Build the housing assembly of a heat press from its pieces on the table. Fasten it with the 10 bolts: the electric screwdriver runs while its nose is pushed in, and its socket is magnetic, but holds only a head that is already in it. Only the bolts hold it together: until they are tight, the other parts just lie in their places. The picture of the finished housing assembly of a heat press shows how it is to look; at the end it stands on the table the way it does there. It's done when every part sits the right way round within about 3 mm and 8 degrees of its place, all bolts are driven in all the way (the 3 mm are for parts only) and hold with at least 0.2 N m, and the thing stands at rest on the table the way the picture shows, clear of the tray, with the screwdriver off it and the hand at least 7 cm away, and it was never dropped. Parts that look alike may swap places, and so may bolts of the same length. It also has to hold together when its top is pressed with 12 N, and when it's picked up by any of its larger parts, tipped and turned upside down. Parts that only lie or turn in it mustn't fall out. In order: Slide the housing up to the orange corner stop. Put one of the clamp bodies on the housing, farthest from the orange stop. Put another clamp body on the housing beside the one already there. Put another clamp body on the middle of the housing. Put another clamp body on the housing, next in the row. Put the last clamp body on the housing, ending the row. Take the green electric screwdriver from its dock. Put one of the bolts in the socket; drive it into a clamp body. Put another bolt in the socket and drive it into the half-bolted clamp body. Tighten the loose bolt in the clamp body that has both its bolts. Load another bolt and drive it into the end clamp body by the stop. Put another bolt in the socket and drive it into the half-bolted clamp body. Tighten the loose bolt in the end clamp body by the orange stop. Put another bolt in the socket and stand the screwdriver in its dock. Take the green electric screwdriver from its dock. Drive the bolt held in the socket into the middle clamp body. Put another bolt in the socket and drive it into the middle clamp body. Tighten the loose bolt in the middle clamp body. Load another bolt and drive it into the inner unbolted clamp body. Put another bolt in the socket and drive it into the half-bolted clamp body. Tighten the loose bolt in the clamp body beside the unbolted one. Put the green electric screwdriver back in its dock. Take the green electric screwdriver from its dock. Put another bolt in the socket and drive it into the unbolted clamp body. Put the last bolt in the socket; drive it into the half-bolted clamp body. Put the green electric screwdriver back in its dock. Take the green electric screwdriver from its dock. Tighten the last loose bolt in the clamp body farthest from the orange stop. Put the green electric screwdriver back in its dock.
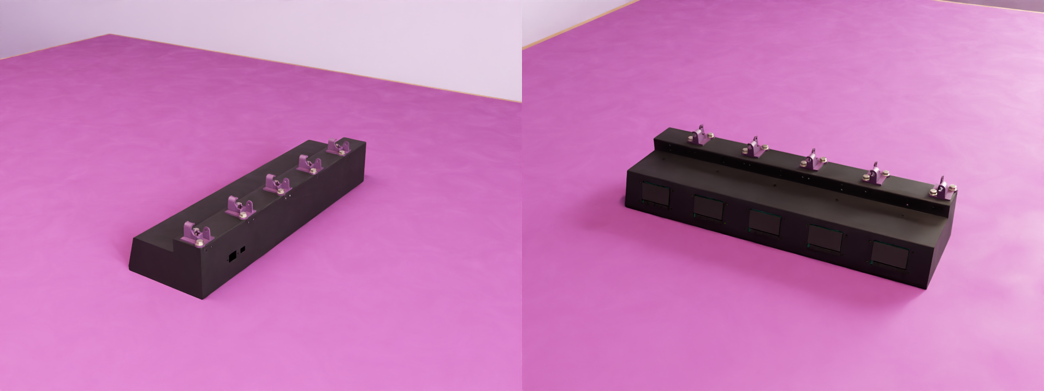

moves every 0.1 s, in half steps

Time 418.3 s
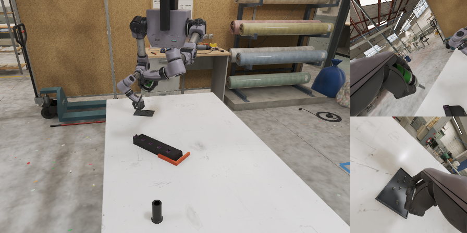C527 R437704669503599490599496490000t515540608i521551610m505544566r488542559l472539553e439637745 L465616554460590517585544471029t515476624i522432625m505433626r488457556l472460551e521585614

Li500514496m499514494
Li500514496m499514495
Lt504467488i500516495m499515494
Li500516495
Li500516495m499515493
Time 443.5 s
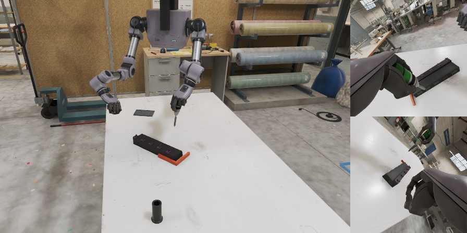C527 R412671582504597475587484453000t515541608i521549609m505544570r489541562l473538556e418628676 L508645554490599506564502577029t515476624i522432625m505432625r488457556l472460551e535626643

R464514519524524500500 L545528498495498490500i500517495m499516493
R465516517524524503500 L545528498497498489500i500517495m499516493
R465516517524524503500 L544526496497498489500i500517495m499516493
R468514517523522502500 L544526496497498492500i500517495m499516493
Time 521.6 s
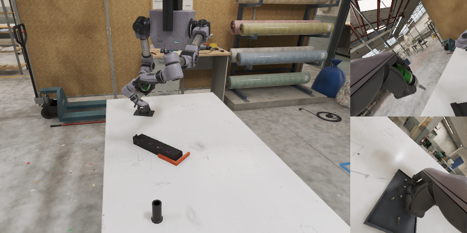C527 R447711669508599491598490483000t516536608i522557610m505544574r489540566l473537559e449636740 L462616544458589519582546466029t515476624i522432625m505433625r488457556l472460551e522587600

Lt504465487i500516495m499516493
R501500499 Li500517495m499516493
Li500517495m499516493
Li500516495m499516493
Li500516495m499516493
Lt504466487i500516495m499516493
Lt504468489i500515496m499515494
Li500515496m499515494
Lt503469489i500514496m499514494
R500502500 Lt503470490i500514496m499514494
Rt500503500i500497500 Lt503471490i500514496m499513494
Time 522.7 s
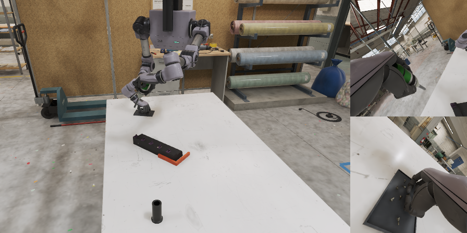C527 R447711668508599491598490483000t516536608i522557610m505544574r489540566l473537559e449636740 L462616544458589519582546466029t515476624i522432625m505433625r488457556l472460551e522587600

Rt500505500i500495500 Lt503471491i500513496m499513495
R500502500 Li500513496m499513495
Ri500495500 Lt503471490i500514496m499513495
Rt500503501 Lt503470490i500513496m499513495
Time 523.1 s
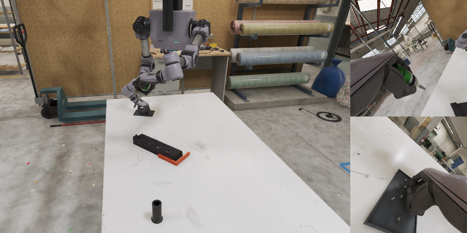C527 R447711669508599491598490483000t515540608i521552610m505544574r489540566l473537559e449636741 L462616544458589519582546466029t515477624i522432625m505433625r488457556l472460551e522587600

Rt500500499i500498498m500500499r500500499l500500499 Li500514496m499514495
Rt500501499m500500497r500500497l500500498 Lt504465487i500516495m499516493
Rl500500497 Lt504464486i500517495m499517493
Rm500500497r500500497 Li500517495m499517493
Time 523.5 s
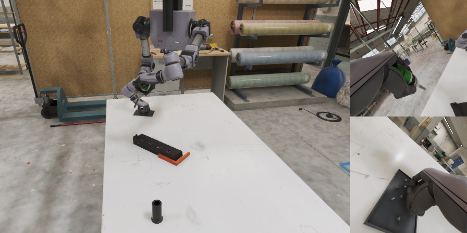C527 R447711669508599491598490483000t515540608i521552609m505544572r489540564l473537557e449636741 L462616544458589519582546466029t515476624i522432625m505433625r488457556l472460551e522587600

Ri500498499m500500497r500501498l500501498 Li500517495m499517493
Rm500500497r500501498 Lt504465487i500517495m499517493
Rt501501499l500501499 Lt504467488i500516495m499516493
R500498500t501503499i500497499m500500498r500501498l500501499 Lt504468489i500515496m499515494
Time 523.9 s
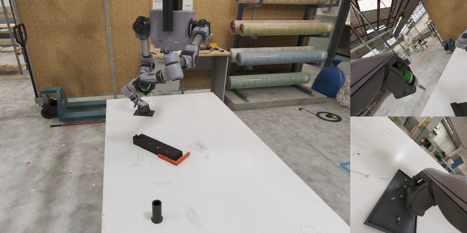C527 R447711669508599491598490483000t515540608i521552609m505544569r489541561l473538555e449636741 L462616544458589519582546466029t514476624i522432625m505433625r488457556l472460551e522587600

R500496500i500497498l500500498 Lt504470490i500514496m499514495
R500492500t501504498i500496498m500501498r500501498l500500498 Lt504471490i500514496m499514494
R500488500t501505497i500495497m500501498r500501498l500501498 Lt503472491i500513496m499513495
R500482500t501503498i500496498l500501499 Li500513496m499513495
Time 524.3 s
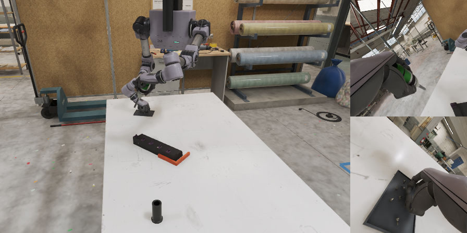C527 R447709669508599491598490483000t515540608i521552609m505544566r488542559l473539553e449635741 L462616544458589519582546466029t515476624i522432625m505432625r488457556l472460551e522587600

R500480500 Lt503471491i500513497m499513495
R499480499r500499500 Lt503471490i500513496m499514494
R499480499 Li500514496m499514494
R500484500m500499501 Li500514496m499514494
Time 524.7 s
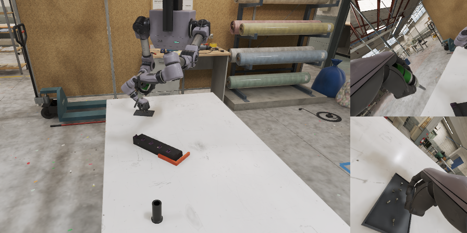C527 R447705669508599491598490483000t515540608i521551609m505545566r488542558l472540553e450635743 L462616544458589519582546466029t515476624i522432625m505433625r488457556l472460551e522587600

R500490500l500499501 Lt504466487i500516495m499516493
Rr500500501 Lt504464486i500517495m499517493
Li500517495m499517493
Li500517495m499517493
